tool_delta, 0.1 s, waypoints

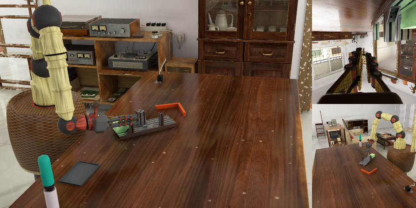R -135 687 1464, 88 16 45, -45 0 89, 6. Base. Camera 809, -2 39 92, 100 4 0

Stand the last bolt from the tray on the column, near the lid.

R500501500500500500499 B500500500
